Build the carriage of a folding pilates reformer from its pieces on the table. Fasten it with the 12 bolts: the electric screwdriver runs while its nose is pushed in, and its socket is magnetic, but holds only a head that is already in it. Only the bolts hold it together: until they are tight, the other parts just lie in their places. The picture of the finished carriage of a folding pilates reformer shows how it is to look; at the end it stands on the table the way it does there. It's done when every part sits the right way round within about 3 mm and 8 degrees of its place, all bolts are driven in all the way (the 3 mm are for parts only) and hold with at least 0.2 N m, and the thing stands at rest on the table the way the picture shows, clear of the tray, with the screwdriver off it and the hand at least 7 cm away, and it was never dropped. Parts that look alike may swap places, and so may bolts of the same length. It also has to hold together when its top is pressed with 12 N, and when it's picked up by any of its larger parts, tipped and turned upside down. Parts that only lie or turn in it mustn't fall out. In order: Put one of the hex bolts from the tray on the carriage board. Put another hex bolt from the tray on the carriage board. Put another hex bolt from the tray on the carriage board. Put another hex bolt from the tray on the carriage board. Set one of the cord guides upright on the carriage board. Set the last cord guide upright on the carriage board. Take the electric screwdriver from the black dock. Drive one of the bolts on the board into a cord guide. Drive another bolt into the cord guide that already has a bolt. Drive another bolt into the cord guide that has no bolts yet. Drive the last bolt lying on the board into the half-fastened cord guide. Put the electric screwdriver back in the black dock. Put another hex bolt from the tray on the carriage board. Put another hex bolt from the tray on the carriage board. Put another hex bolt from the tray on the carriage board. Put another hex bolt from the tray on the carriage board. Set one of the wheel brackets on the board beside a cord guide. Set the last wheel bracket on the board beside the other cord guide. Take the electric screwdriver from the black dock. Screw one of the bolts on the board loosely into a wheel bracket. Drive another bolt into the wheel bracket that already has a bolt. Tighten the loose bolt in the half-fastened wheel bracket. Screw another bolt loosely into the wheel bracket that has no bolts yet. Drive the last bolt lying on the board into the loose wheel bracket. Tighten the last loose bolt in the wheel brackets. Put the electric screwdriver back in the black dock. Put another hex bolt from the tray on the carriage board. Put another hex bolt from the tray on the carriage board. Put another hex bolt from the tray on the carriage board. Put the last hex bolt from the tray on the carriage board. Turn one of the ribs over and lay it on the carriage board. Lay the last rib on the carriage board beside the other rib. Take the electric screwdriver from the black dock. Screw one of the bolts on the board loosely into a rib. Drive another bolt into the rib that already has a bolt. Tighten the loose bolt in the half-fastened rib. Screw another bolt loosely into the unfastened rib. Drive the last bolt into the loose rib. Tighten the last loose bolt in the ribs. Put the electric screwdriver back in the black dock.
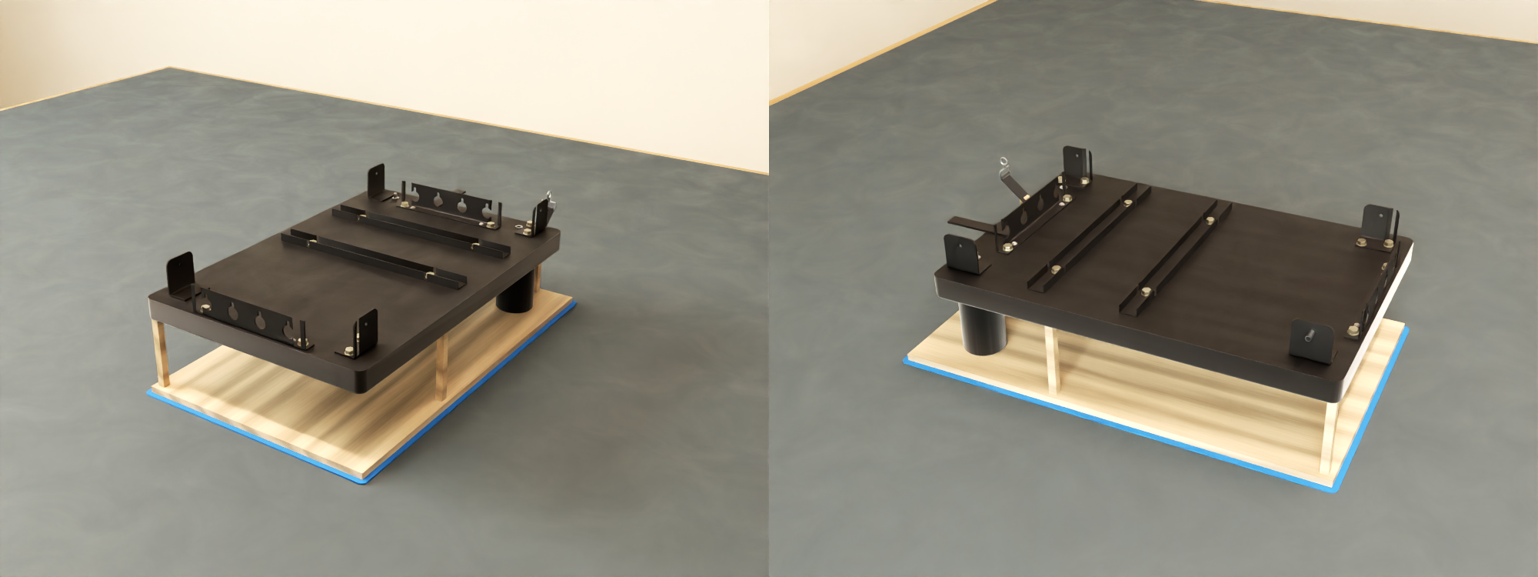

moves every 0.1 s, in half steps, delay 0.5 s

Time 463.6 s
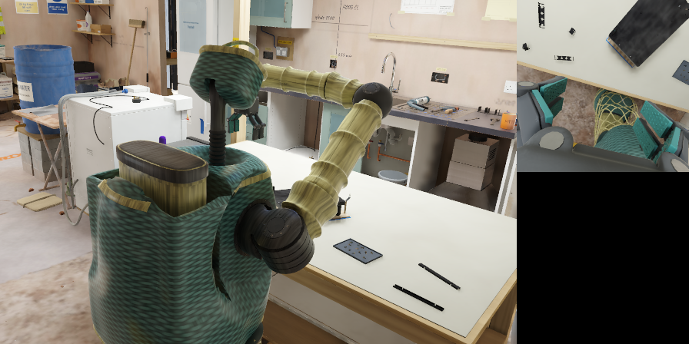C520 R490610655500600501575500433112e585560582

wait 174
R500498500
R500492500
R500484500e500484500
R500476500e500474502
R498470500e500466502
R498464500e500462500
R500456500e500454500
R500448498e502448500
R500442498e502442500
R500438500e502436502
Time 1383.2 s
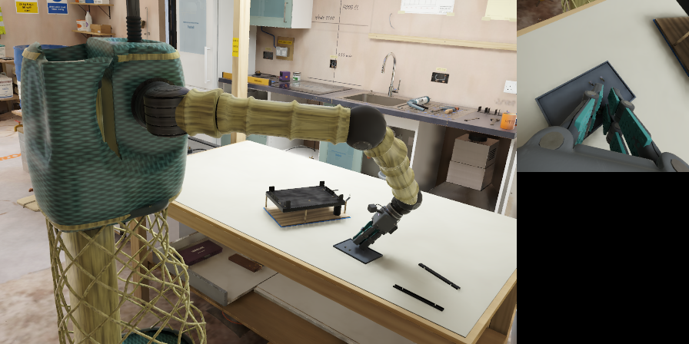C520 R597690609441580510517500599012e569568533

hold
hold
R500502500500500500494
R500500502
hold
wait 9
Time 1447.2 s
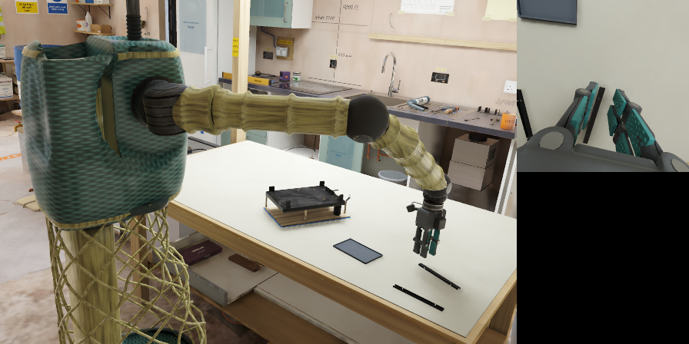C520 R643681587500600500588500548029e567558522

hold
hold
hold
hold
hold
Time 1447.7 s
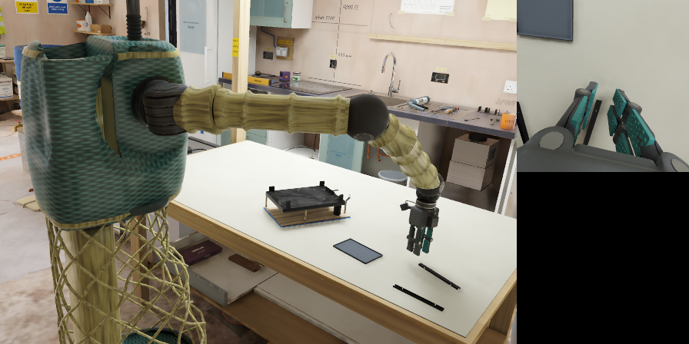C520 R641683591500600500588500548029e567559523

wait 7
R498500500
R498506500
R500516498500500500497
R500524498
R500530498500500500496
R498532498
R498526498
R498516498
R498508500
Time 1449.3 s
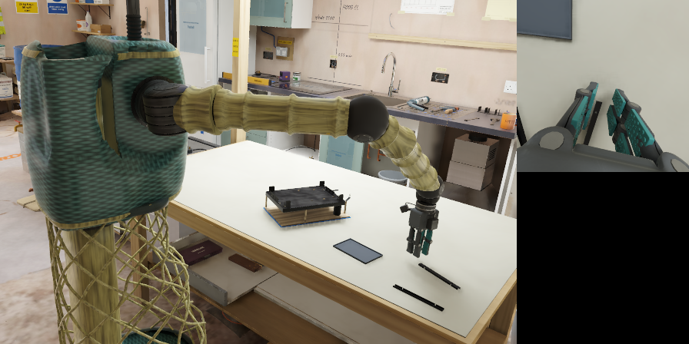C520 R641686590500600500588500548026e567561524

hold
hold
hold
hold
hold
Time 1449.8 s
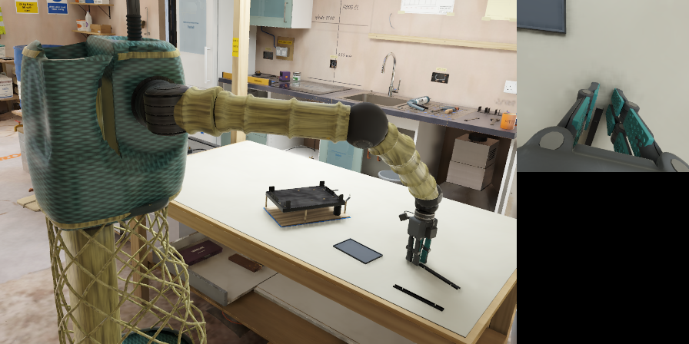C520 R641693590500600500588500548024e568564526

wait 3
R500500500
R500502500
hold
R498502500
R500502500
R498498500
hold
hold
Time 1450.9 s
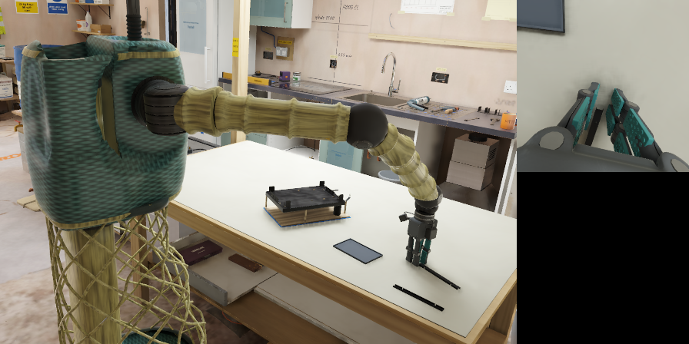C520 R641693590500600500588500548024e568565526

hold
R500498502
hold
hold
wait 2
R498498500500500500485
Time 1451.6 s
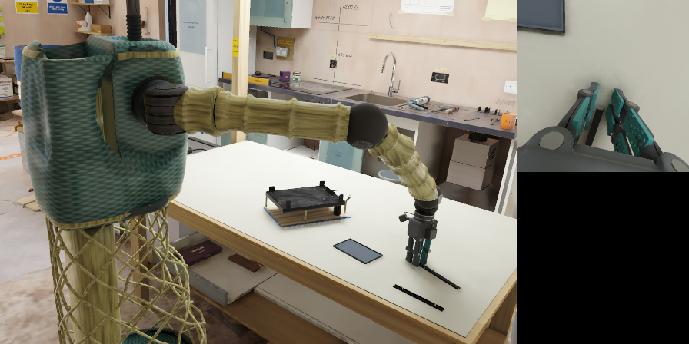C520 R641693590500600500588500548024e568565526

hold
hold
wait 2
R500500500500500498497
R500500500500500498505
hold
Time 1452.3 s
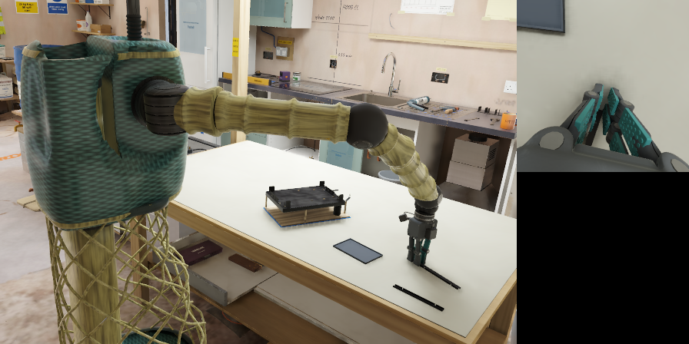C520 R641693590500600500588500548012e568565526

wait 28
R500498502
hold
R498496500
R498492500
R500490500
R500488498500496502500
R500486496502488504500
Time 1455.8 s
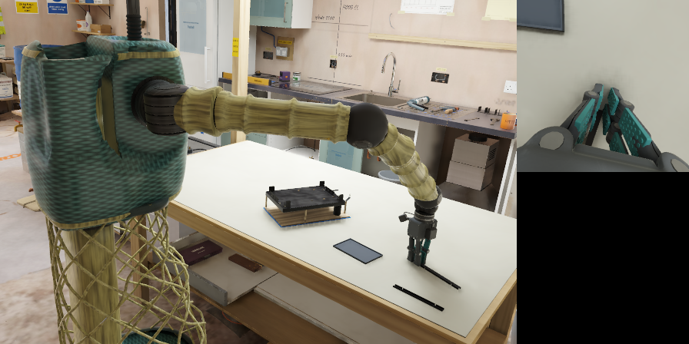C520 R641693590501600500588500548011e568565526

R504484490504478504500
R508482482504468506500
R512480478506458508500
R514478474508452510500
R516478472508450510500
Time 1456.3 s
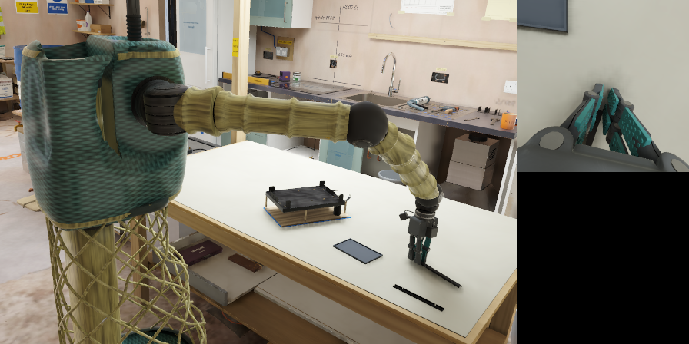C520 R641690589499600501586500552011e567564524

R514478474506448510500
R514476474506446508500
R514476474506446508500
R514476472504448510500
R514476472500448508500
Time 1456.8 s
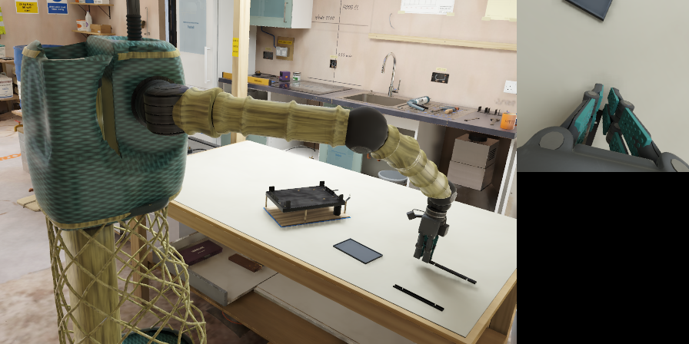C520 R645685582490599505558502581011e566567520

R516476474498446506500
R514476474498446506500
R514476472498446508500
R516478470498446508500
R518478472496448508500
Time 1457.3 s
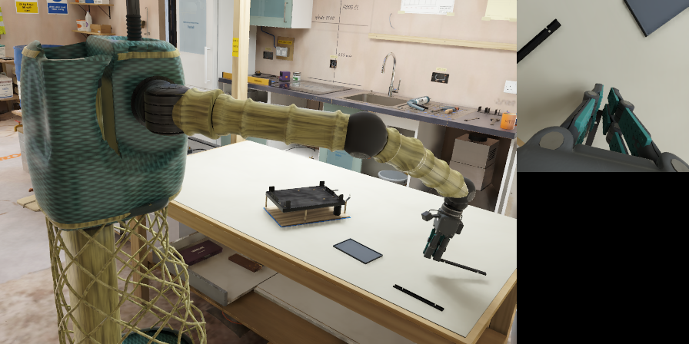C520 R649679574480598501511501599011e566569521

R516478472494448508500
R514478472490448508500
R512476472488450510500
R514476472486450510500
R516476472484448510500
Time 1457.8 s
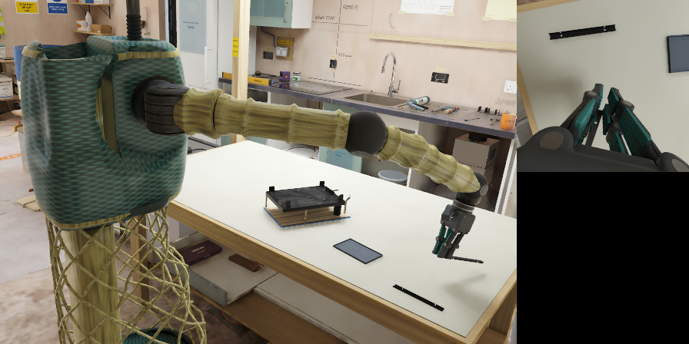C520 R653673566475596488461501592011e568570527

R516478474484448510500
R514478472484450510500
R514478472482452508500
R516476472478452506500
R514476474472454502500
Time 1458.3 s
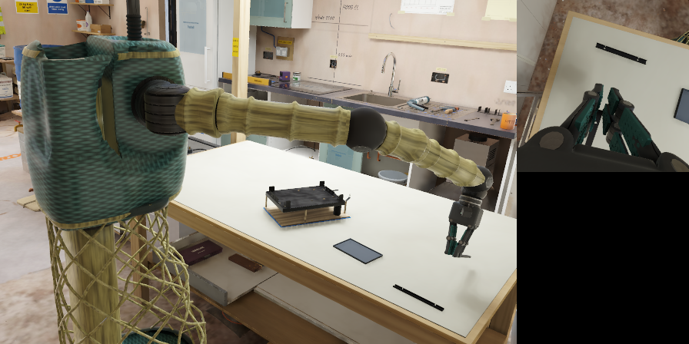C520 R658667558476591466421503562011e569568534

R512476476468456498500
R514476478468456496500
R514476478466456496500
R514478476466458496500
R516480476466458494500
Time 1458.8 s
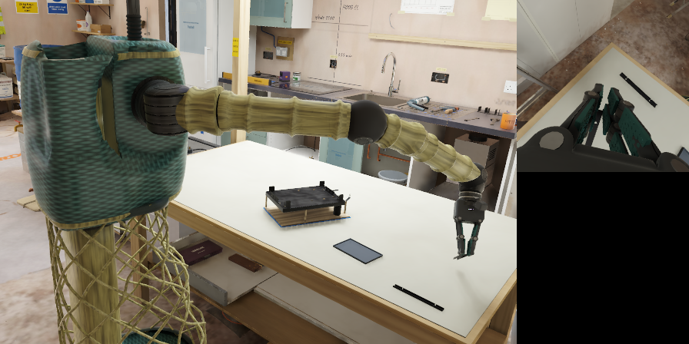C520 R662661549491580441402503520011e569563536

R514482476466458494500
R512486482470462496500
R508492486476470498500
R506498490484480498500
R504502494490490498500
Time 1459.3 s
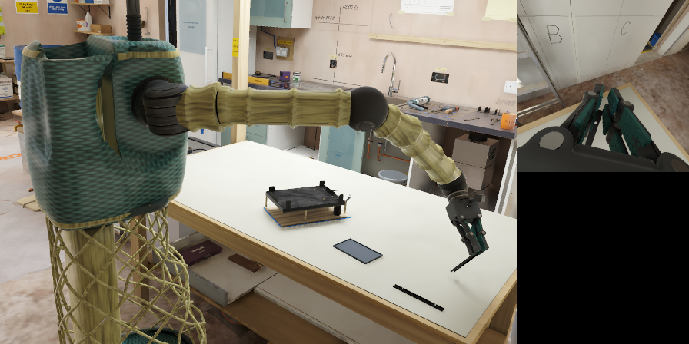C520 R666655543522558421403505477011e569554536

R500504498496496498500
hold
hold
hold
hold
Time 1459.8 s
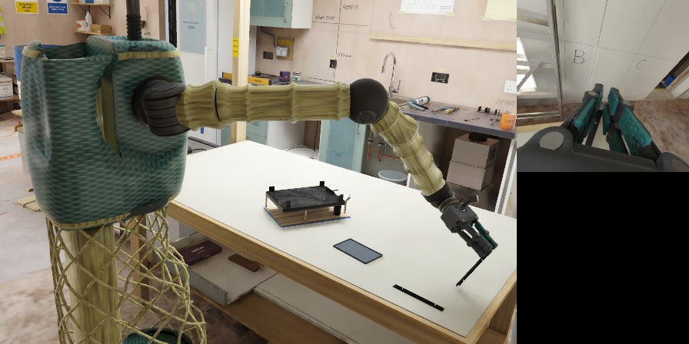C520 R669654539543541419412500453011e568551536

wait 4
R500500502
R500502500
R498502500
R498502500
R498502500
hold
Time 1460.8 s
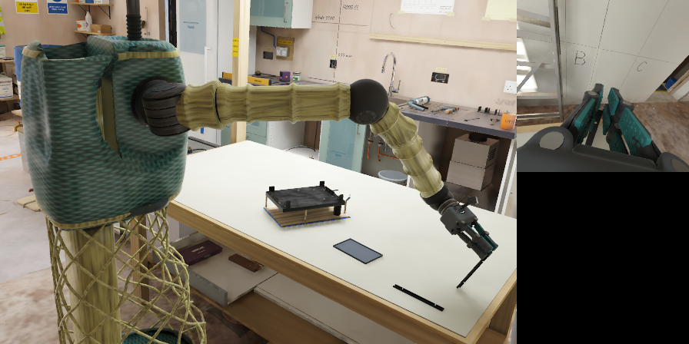C520 R669654539543541420412500453011e569551536

R500502502
hold
R498504502
R498506502
R500500502
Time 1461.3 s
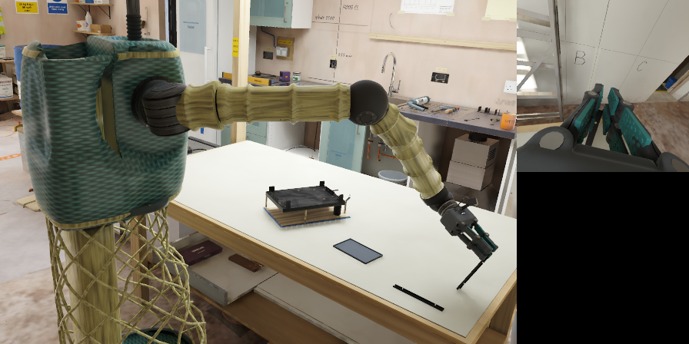C520 R669655539543541420412500453011e569552536

hold
R498498502
hold
hold
hold
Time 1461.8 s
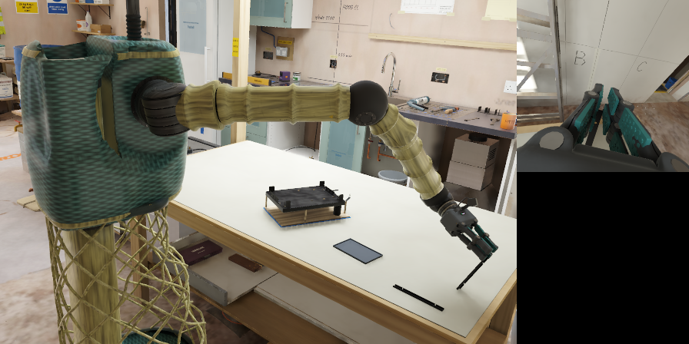C520 R669655538543540419412501453011e569552536

hold
hold
hold
R498500502
R498502502
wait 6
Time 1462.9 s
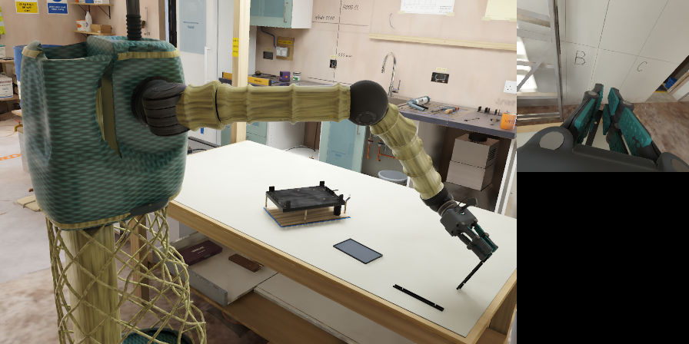C520 R669655539543540419412501453011e569552536

hold
R498502502
R494500508
R490496514500498502500
R486494524
R482492534
R477492544
R473492548
R473496550
R473500550
R471504552
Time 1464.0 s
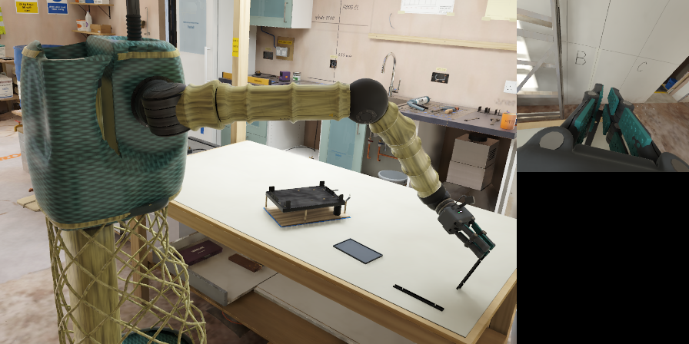C520 R667654542544540420412500452012e569550537

R471508550
R471512548
R473514546502500502500
R475518546508500504500
R475522544512500506500
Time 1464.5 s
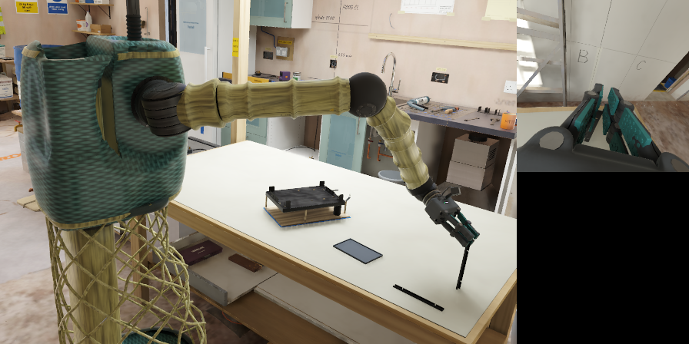C520 R660653556544540420412500452012e569548544

R477526540516500510500
R482528536522500512500
R484532530528500516500
R486536526530500518500e499514458
R488540522532500518500
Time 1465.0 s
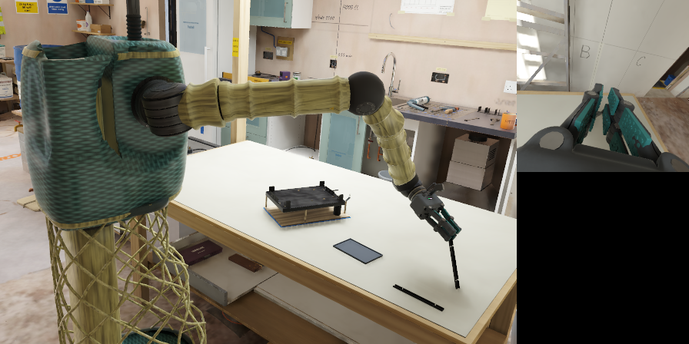C520 R653657569543544421412500452012e569549550

R488542520532500518500
R488542516532500516500
R490542514530500516500
R492538510526500514500
R494534510522500512500
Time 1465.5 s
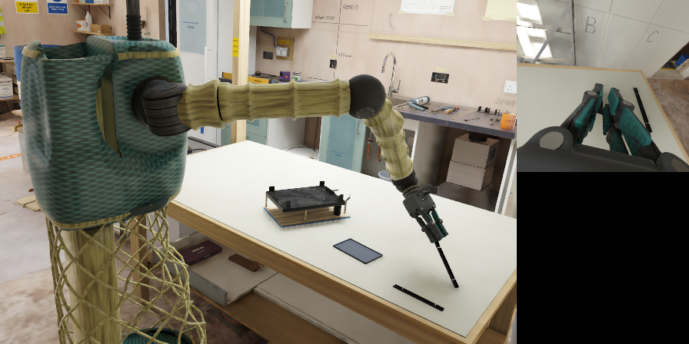C520 R648666578536566434412500452012e569552543

R494530508518498510500
R496526504514500506500
R498520502510500504500
R496520504508500504500
R496522504506500504500
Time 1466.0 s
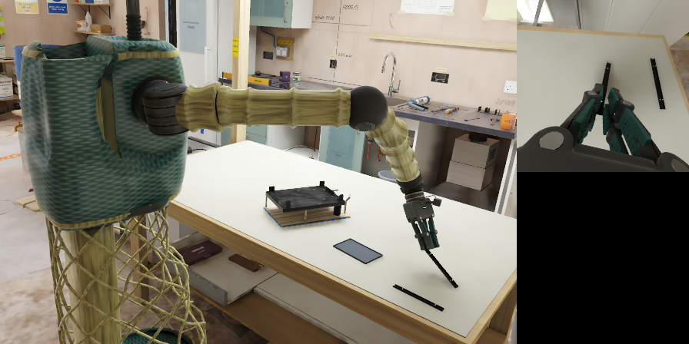C520 R646677582525585454412500452012e569557534

R498522502504500502500
R498520502504500502500
R498518500504500502500
R498518500504500502500
R500514500
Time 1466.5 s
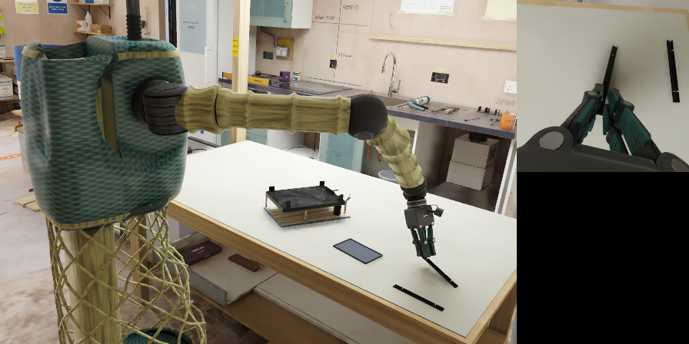C520 R645684584520591464412500452012e569561532

R500510502502500500500
R500506502
R498502502
hold
hold
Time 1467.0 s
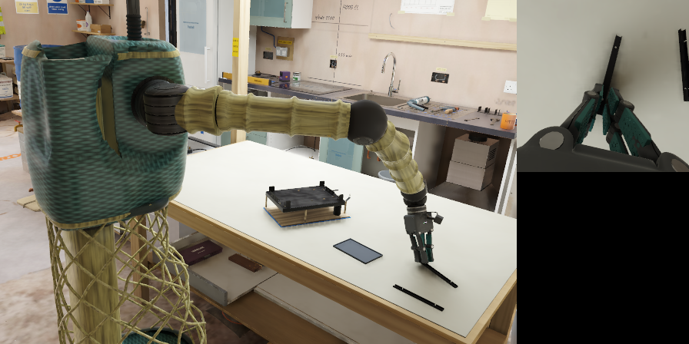C520 R644690584518592466412500452012e569565532

hold
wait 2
R498500500500500500514
hold
hold
R500498502
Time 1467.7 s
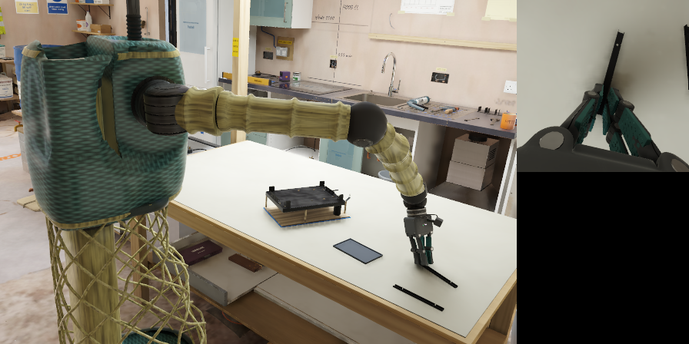C520 R645691584519593467412501452011e569565532

hold
hold
hold
hold
hold
hold
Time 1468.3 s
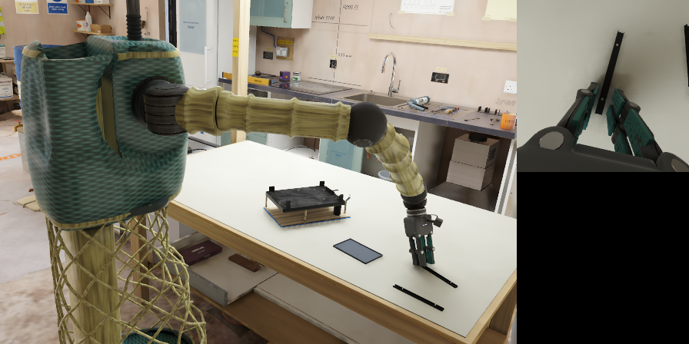C520 R645691584519593467412501452026e569565532

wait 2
R498496500
R498492500
R498488500500500500505
R500480500
R500476500500500500503
R500474500
R498478500
R498484502
R498490502
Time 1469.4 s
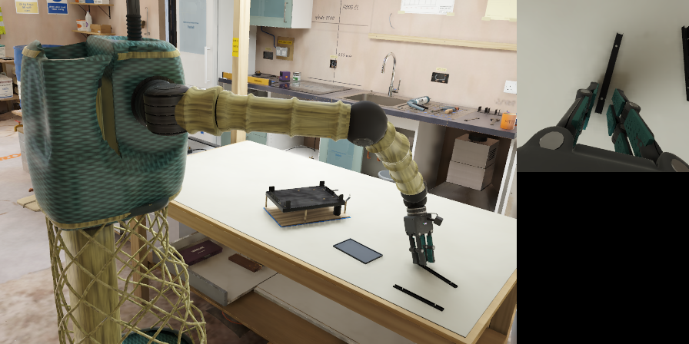C520 R644689584518593467412500452030e569564531

R500494500
hold
hold
hold
hold
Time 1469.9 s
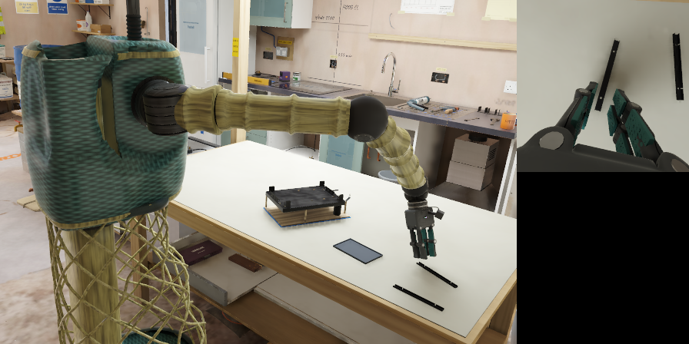C520 R644684584519593467412500452029e568561530

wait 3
R502496494504500502500
R508494484510500506500
R518494470518500510500
R525492458524500514500
R529492448530500516500
R527494448532500516500
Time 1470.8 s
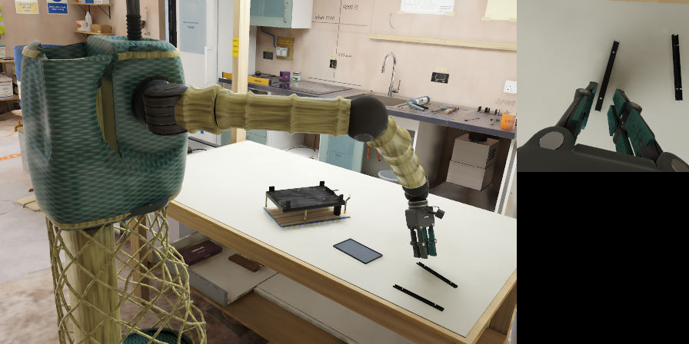C520 R645683583518593468412500452029e568561529

R519498458526500514500
R514502470518500510500
R508506486510500506500
R504506496
hold
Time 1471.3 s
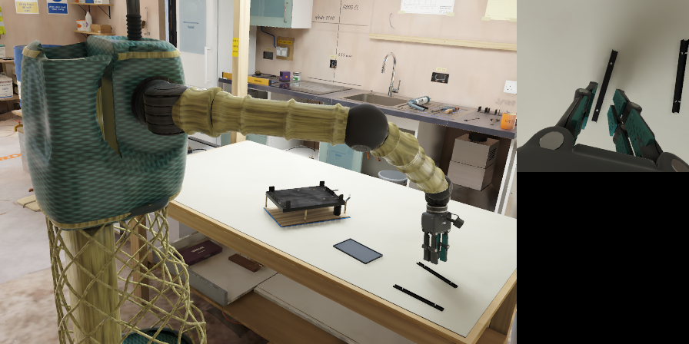C520 R651682572506599491412500452029e564565514

R498500498500500500500
hold
hold
hold
hold
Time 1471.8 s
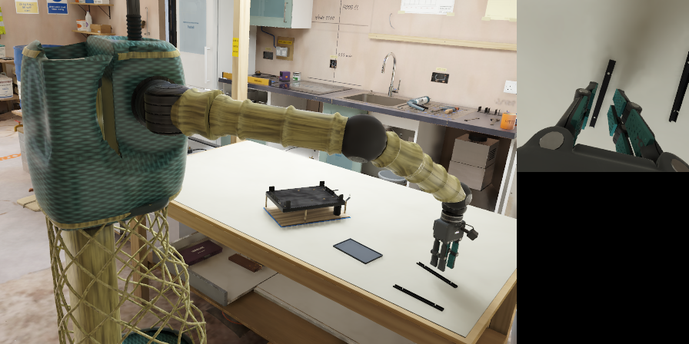C520 R653683567500600500412500452029e563569511

hold
hold
hold
hold
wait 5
R498500502
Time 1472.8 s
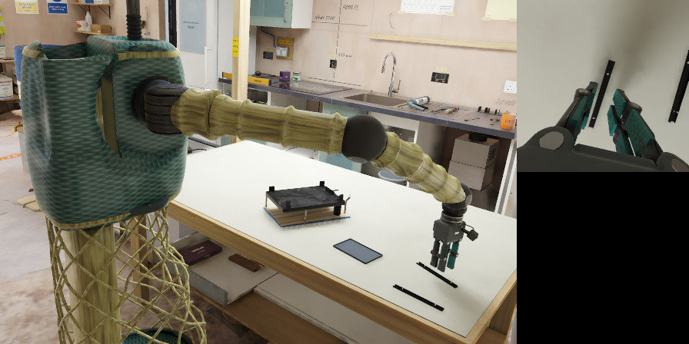C520 R653683567500600500412500452029e563569511

R498504504
R496512508500500500496
R494520512
R492526516500500500495
R490528514
R492526510
R496518504
R498510502
hold
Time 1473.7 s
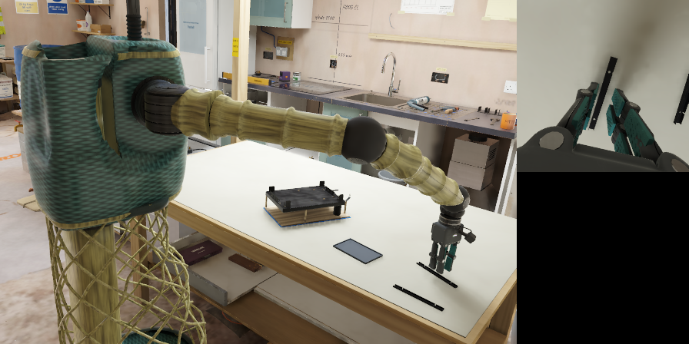C520 R652688569500600500412500452024e564571513

hold
hold
hold
hold
hold
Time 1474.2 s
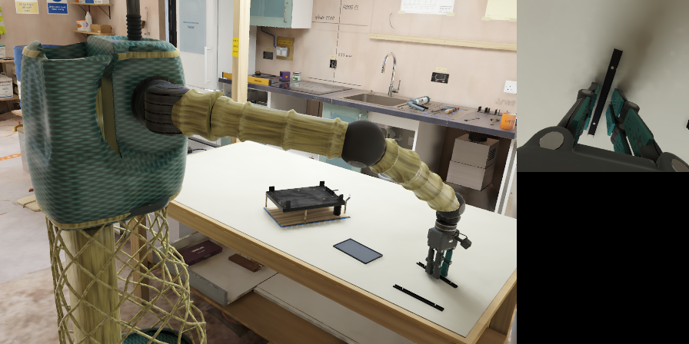C520 R651692571500600500412500452024e565573515

hold
R500500500
hold
R498502502
hold
R498502502
hold
R498498500
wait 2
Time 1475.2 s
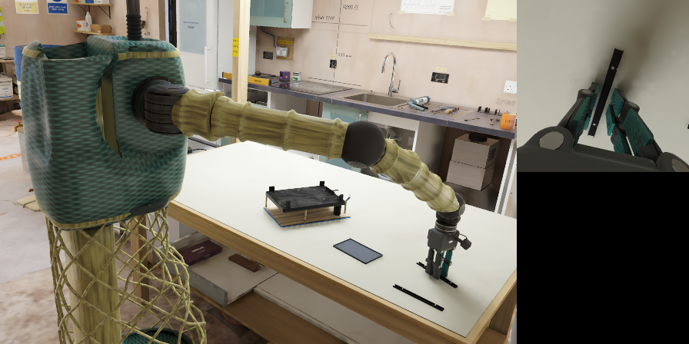C520 R651693571500600500412500452024e565574515

R500498502
hold
hold
hold
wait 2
R498498500500498498483
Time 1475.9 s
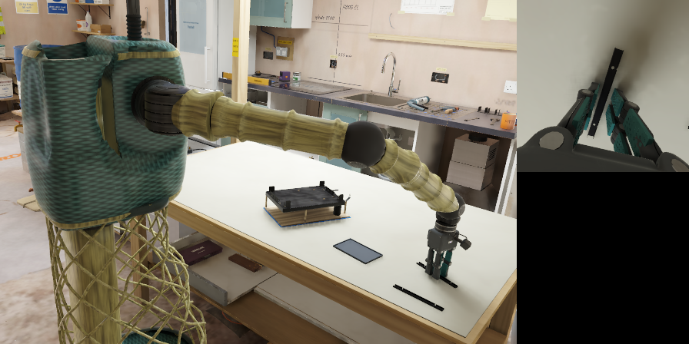C520 R652693571500600500412500452024e565574515

hold
R498498500500500500500
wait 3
R500498500500500500504
hold
hold
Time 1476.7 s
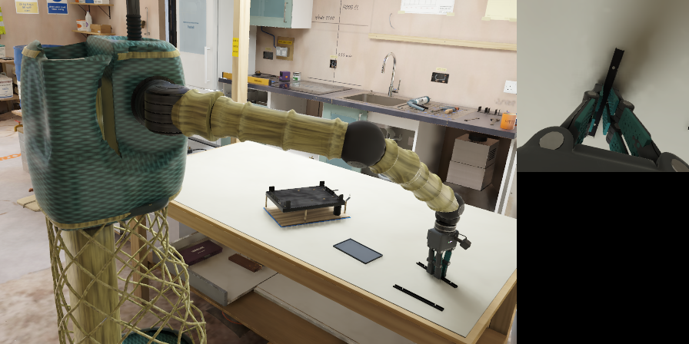C520 R651693571500600500412500452012e564574515

hold
R498498502
hold
hold
hold
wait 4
